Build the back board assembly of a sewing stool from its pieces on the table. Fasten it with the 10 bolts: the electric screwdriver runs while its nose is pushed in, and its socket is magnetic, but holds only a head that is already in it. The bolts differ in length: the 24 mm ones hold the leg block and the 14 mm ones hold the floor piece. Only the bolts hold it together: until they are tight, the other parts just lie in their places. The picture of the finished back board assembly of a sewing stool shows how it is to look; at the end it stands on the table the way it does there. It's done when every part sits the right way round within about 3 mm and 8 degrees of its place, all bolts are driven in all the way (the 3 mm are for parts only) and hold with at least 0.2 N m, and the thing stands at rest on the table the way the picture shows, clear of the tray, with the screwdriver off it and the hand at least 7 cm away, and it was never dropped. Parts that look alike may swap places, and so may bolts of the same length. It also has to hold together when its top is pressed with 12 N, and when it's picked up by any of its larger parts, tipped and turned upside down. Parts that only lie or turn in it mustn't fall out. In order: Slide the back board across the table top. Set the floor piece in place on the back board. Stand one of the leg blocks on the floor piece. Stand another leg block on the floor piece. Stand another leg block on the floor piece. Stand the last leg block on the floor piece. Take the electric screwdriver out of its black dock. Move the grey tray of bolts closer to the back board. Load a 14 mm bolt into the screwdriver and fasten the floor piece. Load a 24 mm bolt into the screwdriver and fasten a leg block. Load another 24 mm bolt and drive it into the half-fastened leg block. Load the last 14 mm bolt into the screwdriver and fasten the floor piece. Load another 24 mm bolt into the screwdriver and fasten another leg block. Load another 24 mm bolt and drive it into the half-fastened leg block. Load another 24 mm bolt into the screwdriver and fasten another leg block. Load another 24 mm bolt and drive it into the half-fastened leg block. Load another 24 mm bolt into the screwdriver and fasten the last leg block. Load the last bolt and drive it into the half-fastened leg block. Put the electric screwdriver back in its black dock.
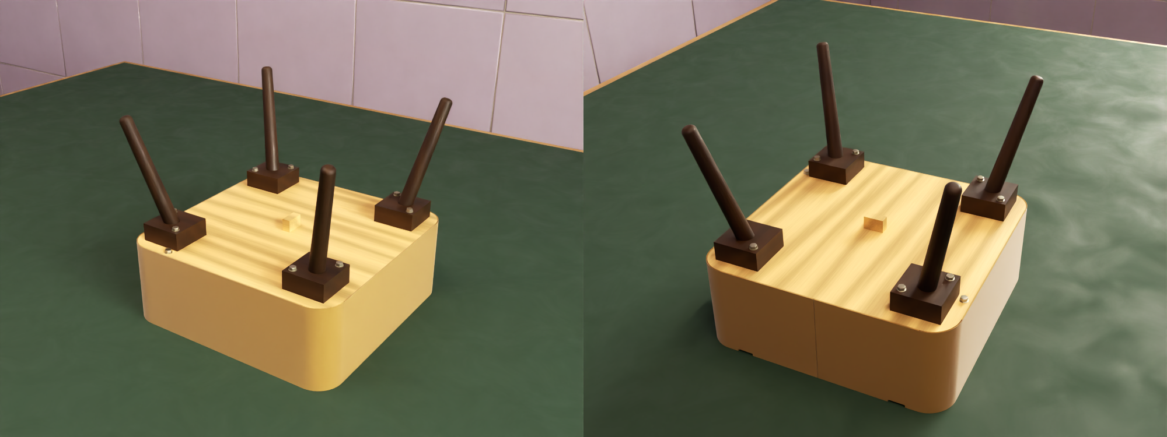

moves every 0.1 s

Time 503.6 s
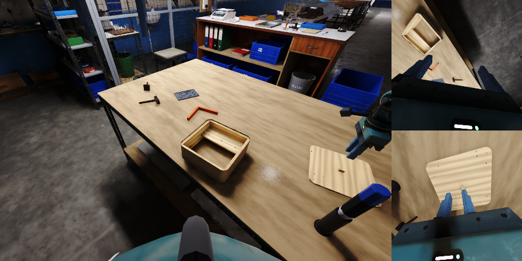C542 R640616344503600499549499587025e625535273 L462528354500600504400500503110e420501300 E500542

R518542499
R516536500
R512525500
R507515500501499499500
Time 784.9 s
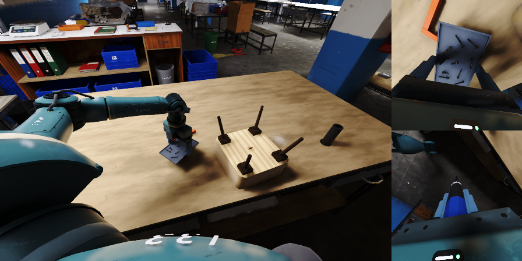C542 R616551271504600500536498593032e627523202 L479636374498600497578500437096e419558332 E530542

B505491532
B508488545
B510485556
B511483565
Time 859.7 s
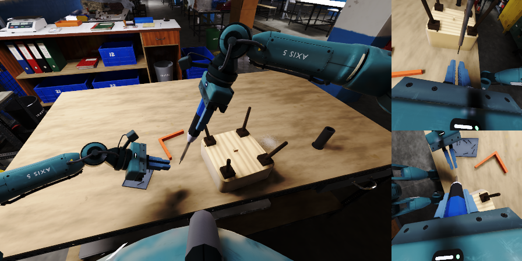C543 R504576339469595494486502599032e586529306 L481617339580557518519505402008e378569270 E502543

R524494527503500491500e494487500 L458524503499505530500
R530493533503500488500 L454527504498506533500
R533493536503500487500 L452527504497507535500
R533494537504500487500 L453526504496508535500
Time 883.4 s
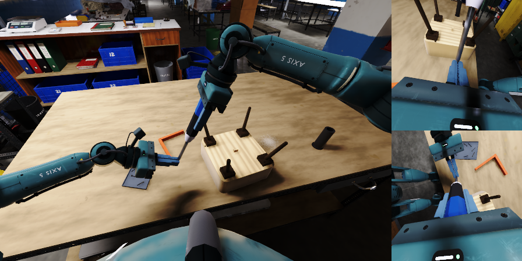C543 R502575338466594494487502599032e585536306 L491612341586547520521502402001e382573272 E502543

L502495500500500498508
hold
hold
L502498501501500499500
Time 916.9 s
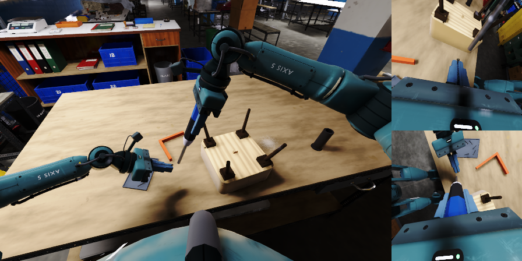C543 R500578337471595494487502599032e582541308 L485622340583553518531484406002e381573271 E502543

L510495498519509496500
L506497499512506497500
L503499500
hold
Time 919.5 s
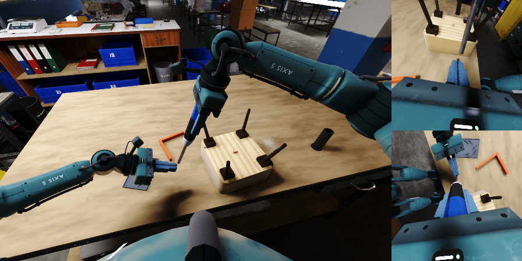C543 R500578337471595494487502599032e582541308 L488619340587545520521502402002e382577269 E502543

L503496498
L505495498
L504495499
L502496500
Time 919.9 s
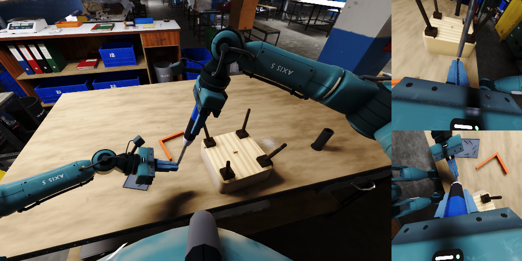C543 R500578337471595494487502599032e582541308 L490617339587545520521502402002e382577270 E502543

L501496500
L501496500
L501496500
L502495500
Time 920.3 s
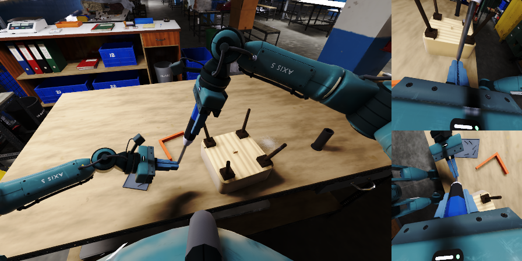C543 R500578337471595494487502599032e582541308 L490616339587545520521502402002e382576270 E502543

L503493500
L504492501
L504493501
L504494501
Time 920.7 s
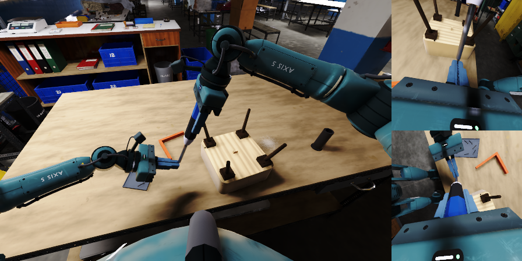C543 R500577337471595494486502599032e582541308 L491615340586546520522502402001e382575271 E502543

L503495501
R499504500 L502495502
R499502499 L501495501
R499502499 L501495500
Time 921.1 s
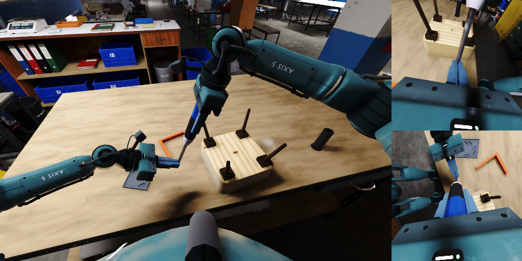C543 R500577337471595494487502599032e582541308 L491614340587546520521502402001e382575272 E502543

hold
L501496499
L502496500500500499500
L502497500
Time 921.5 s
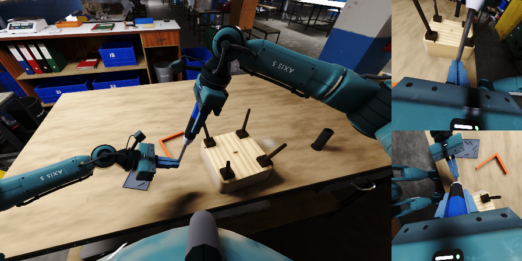C543 R500577337470595494486502599032e582541308 L491613340587546520521502402002e382575272 E502543

L501501500500500499508
L500503499
L500502499
L500500500
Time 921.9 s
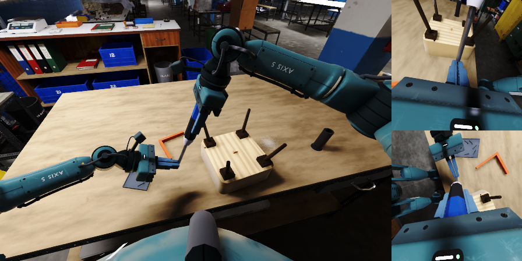C543 R500577337471595494487502599032e582541308 L491615340587546520521501402002e382575271 E502543

hold
hold
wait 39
L501499500501500499514
L501500500501500499506
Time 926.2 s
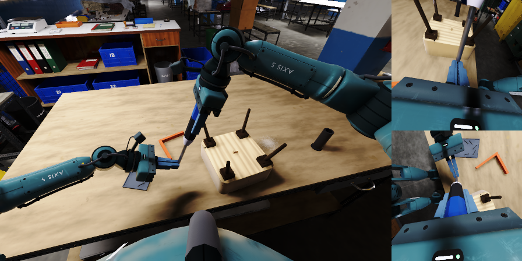C543 R500578337471595494487502599032e582541308 L491615340587546520521502402002e382576271 E502543

L501500500500500500500
L500499500
hold
hold
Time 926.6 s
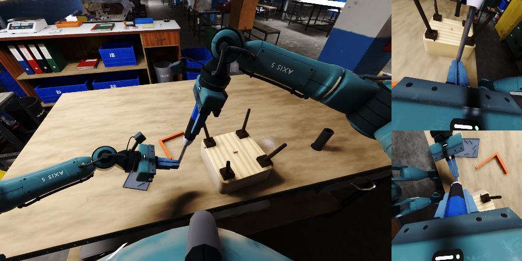C543 R500578337471596494487502599032e582541308 L491615340587546520521502402005e382575271 E502543

hold
L500500499
L499500499
L496500499
L491500499501501501500
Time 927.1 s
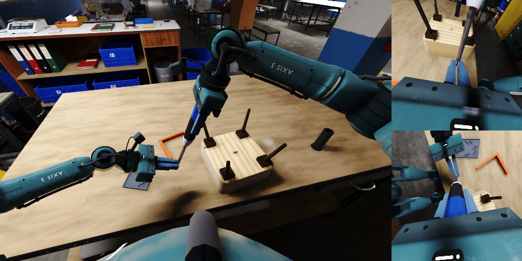C543 R500578337470595494487502599032e582541308 L490615340587546520521502402006e382575271 E502543

R504499501 L485503501503502505500
R509497502501500499500 L479508504505504510500
R519495503501500498500 L475513510508508518500
R531495505501500496500 L473517516511513525500
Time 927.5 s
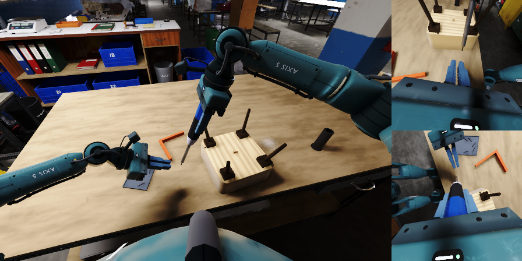C543 R504577337472596495487501599032e585541307 L482618341580557518513513402006e380571271 E502543

R540496508501500495500 L472519520512516528500
R546497509501500494500 L471521522512518530500e510489525
R549497510501500494500 L470522523510520530500
R550497510502500494500 L469522525508521530500
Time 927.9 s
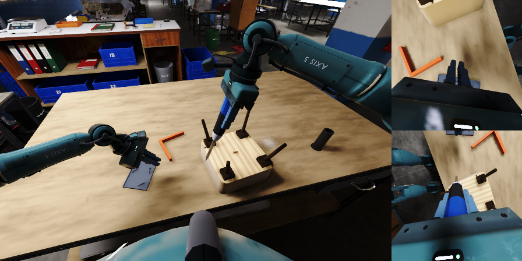C543 R524576341481598497487501599032e595539302 L471629349553584512477528407006e384567281 E502543

R550497510502500493500 L469522524506523530500
R550497509501500493500 L470520522504524529500
R551497509501500493500 L472518519501523526500
R551498509502500493500 L475516517499521523500
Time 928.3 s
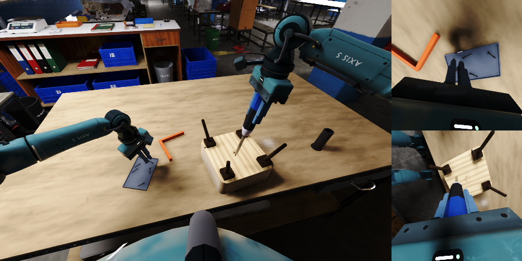C543 R546575345491600499487500599032e604537296 L457641357517598505437515424006e394565293 E502543

R549498508502500494500 L481511513499517518500
R546498508501500494500 L487507509499511512500
R538502507501500495500 L493504505500506506500
R528508505501500496500 L498502502500502502500
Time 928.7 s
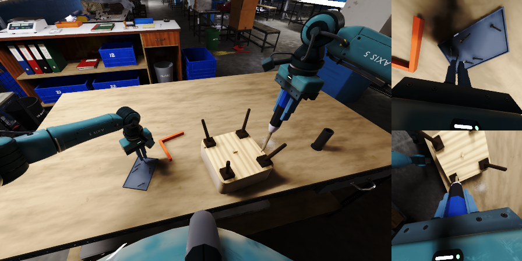C543 R566575349499600501486499599032e611536290 L450646360498600503422500437006e401564299 E502543

R517512503501500497500
R508513501
R502512500
R500508500
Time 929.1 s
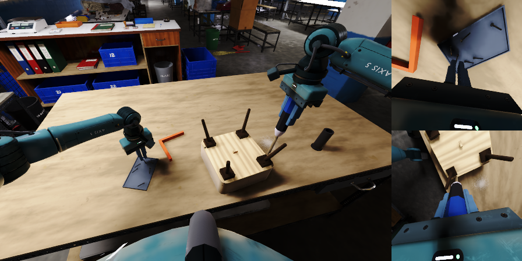C543 R571581350502600502486498599032e613539288 L450646360497600502422500437006e401564299 E502543

R500504500
hold
hold
hold
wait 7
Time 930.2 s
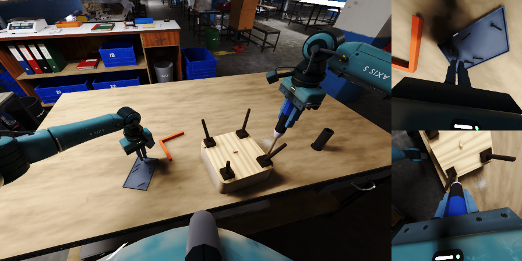C543 R571582350502600502486498599032e613539288 L451646360498600503422500437006e401564299 E502543

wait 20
R501500500 L500504499
R502502501 L500508498
R502503501 L499509499
R501502500 L499507500
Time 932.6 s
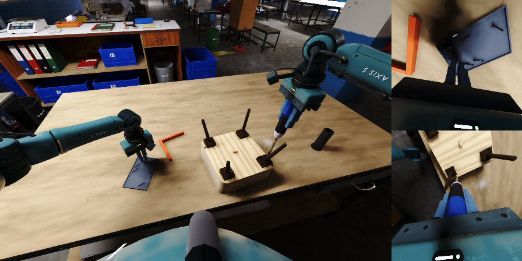C543 R572583350502600502486498599032e613540288 L450648359498600502422500437006e402566299 E502543

R500501500 L500504500
R500501500 L500503500
R500501500
R500501500
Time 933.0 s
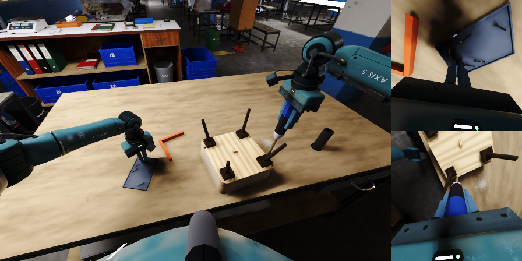C543 R572584350502600502486498599032e613540288 L450650359498600502422500437006e402566299 E502543

hold
hold
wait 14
R500499499 L500501500
R499501498 L500504500
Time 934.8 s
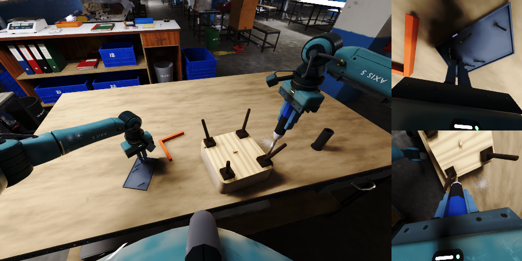C543 R572585350502600502486498599032e613540288 L450650360498600503422500437006e402566299 E502543

R498503498 L500506500
L500504500
R499500499
L500500500500500500497
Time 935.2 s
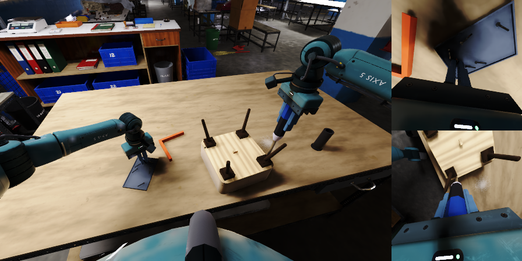C543 R572586350502600502486498599032e613541288 L450652360498600502422500437006e403567299 E502543

hold
hold
hold
hold
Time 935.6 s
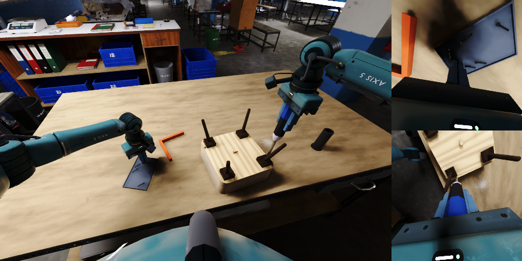C543 R571586350502600502486498599032e613541288 L450652360498600502422500437002e403567299 E502543

hold
hold
R500499499499500501500
hold
hold
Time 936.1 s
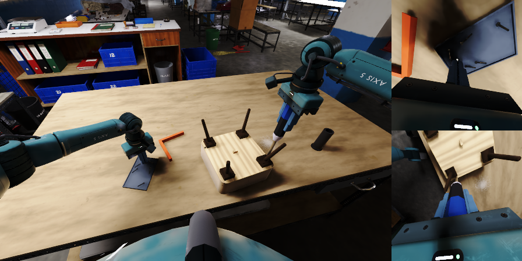C543 R572586349502600502487498599032e613541287 L450652360498600502422500437002e403567299 E502543

R499500500499500500500
R500503500
R501506500
R501506500
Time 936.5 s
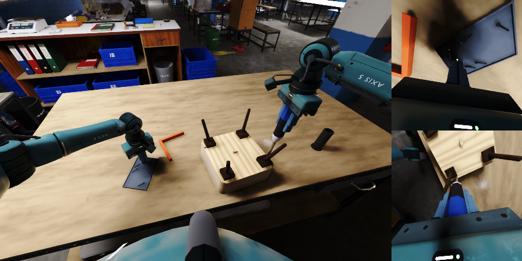C543 R572587350502600502486498599032e613541288 L450652360498600502422500437002e403567299 E502543

R500506500
R500507500
hold
R500505499
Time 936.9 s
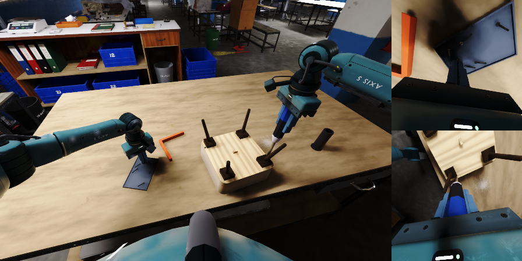C543 R572588350502600502486498599032e613542288 L450652360498600502422500437002e403567299 E502543

hold
R500506499
hold
hold
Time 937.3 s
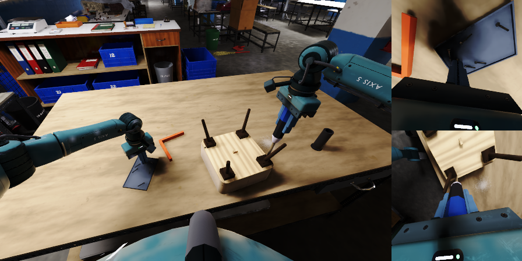C543 R572588350502600502487498599032e613542288 L450652360498600502422500437002e403567299 E502543

hold
R500506500
hold
hold
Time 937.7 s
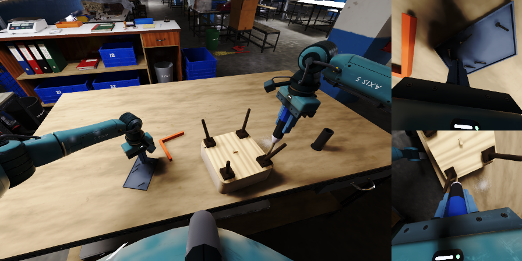C543 R572588350502600502486498599032e613542288 L450652360498600502422500437002e403567299 E502543

hold
R500506499
hold
hold
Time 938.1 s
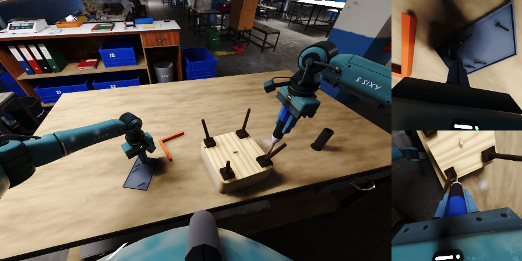C543 R572589350502600502486498599032e613542288 L450652360498600502422500437002e403567299 E502543

hold
R500506500
hold
hold
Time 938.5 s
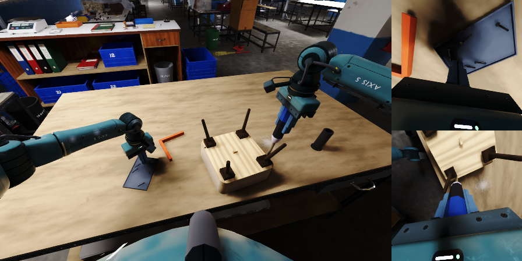C543 R572589350502600502486498599032e613542288 L450652360498600502422500437002e403567299 E502543

R500506499
hold
hold
hold
